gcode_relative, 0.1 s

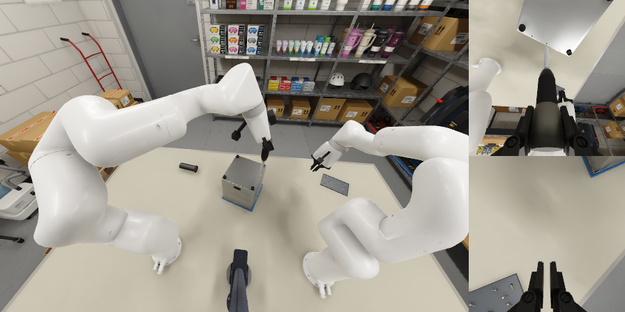R 502 -369 908, -13 31 -94, 70 70 14, 8. L 370 -65 1175, 6 -42 -91, 99 14 1, 34. Camera -81 9 1568, 68 8 -73, 11 -99 0

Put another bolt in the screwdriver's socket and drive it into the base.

T1 G91 G1 X1.8 Y-16.0 Z-7.9 A-3.4 B-2.0 C0.7 S9.0
T2 G91 G1 X0.0 Y0.0 Z0.0 A0.0 B0.0 C0.0 S19.8
